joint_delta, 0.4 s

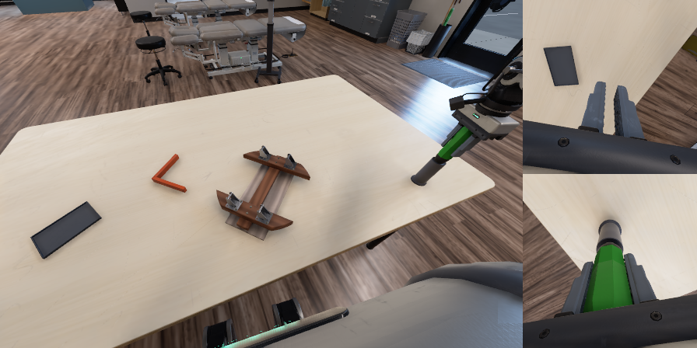R joints 86 80 -96 52 -85 82 -105, 363 -665 156, -1 -1 -100, 97 -22 -1, 34. L joints -39 120 55 107 -64 95 -28, 390 299 353, 0 0 -100, -93 -36 0, 12. Torso joints 416. Base. Head -15 50. Camera 114 -20 524, 62 -17 -77, -26 -97 0

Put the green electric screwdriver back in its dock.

R497502501500507495497526 B500500500
